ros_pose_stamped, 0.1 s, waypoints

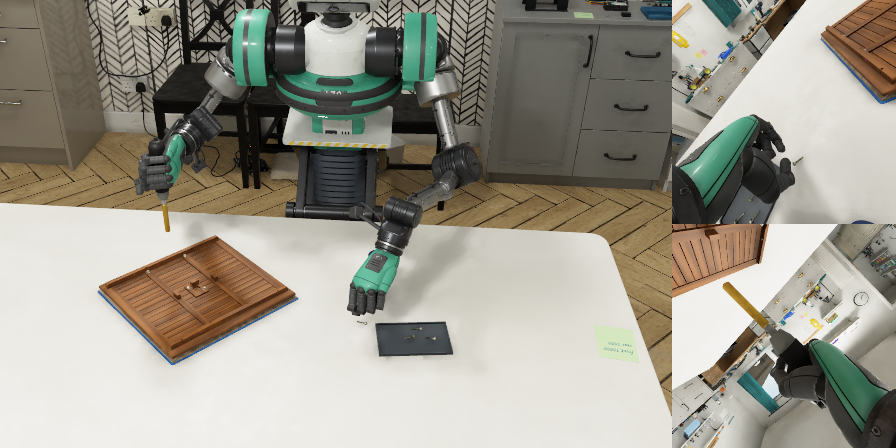R 548 -382 284, 48 -87 -4, 85 48 -24, 0, tips 36 66 101, 20 37 70, 6 35 70, -9 29 69, -21 28 68. L 620 106 35, 4 -3 -100, -87 50 -5, 2, tips 18 -34 107, 18 -60 108, 6 -44 74, -10 -40 66, -21 -39 59. Base. Camera 1855 156 1027, -84 -7 -53, -9 100 0
right_pose: {position: {x: 0.5477, y: -0.3824, z: 0.2836}, orientation: {x: 0.289, y: 0.661, z: -0.421, w: 0.550}}
right_gripper: {position: 0.0000}
right_thumb: {thumb_x: 0.0362, thumb_y: 0.0655, thumb_z: 0.1014}
right_index: {index_x: 0.0199, index_y: 0.0369, index_z: 0.0700}
right_middle: {middle_x: 0.0055, middle_y: 0.0350, middle_z: 0.0705}
right_ring: {ring_x: -0.0089, ring_y: 0.0293, ring_z: 0.0686}
right_little: {little_x: -0.0210, little_y: 0.0278, little_z: 0.0678}
left_pose: {position: {x: 0.6200, y: 0.1056, z: 0.0347}, orientation: {x: -0.501, y: 0.865, z: -0.022, w: 0.010}}
left_gripper: {position: 0.0024}
left_thumb: {thumb_x: 0.0178, thumb_y: -0.0343, thumb_z: 0.1067}
left_index: {index_x: 0.0181, index_y: -0.0598, index_z: 0.1080}
left_middle: {middle_x: 0.0064, middle_y: -0.0436, middle_z: 0.0743}
left_ring: {ring_x: -0.0100, ring_y: -0.0401, ring_z: 0.0660}
left_little: {little_x: -0.0213, little_y: -0.0393, little_z: 0.0594}
base: {forward: 0.0000, left: 0.0000, turn_left: 0.000}

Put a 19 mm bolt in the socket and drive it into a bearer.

right_pose: {position: {x: 0.5466, y: -0.3814, z: 0.2843}, orientation: {x: 0.292, y: 0.662, z: -0.419, w: 0.548}}
right_thumb: {thumb_x: 0.0335, thumb_y: 0.0712, thumb_z: 0.0979}
right_index: {index_x: 0.0206, index_y: 0.0448, index_z: 0.0532}
right_middle: {middle_x: 0.0052, middle_y: 0.0439, middle_z: 0.0517}
right_ring: {ring_x: -0.0108, ring_y: 0.0415, ring_z: 0.0456}
right_little: {little_x: -0.0220, little_y: 0.0399, little_z: 0.0439}
left_pose: {position: {x: 0.6202, y: 0.1059, z: 0.0197}, orientation: {x: -0.497, y: 0.867, z: -0.024, w: 0.007}}
left_thumb: {thumb_x: 0.0178, thumb_y: -0.0338, thumb_z: 0.1062}
left_index: {index_x: 0.0187, index_y: -0.0596, index_z: 0.1081}
left_middle: {middle_x: 0.0063, middle_y: -0.0438, middle_z: 0.0739}
left_ring: {ring_x: -0.0100, ring_y: -0.0401, ring_z: 0.0661}
left_little: {little_x: -0.0211, little_y: -0.0393, little_z: 0.0595}
base: {forward: -0.0003, left: 0.0005, turn_left: 0.000}
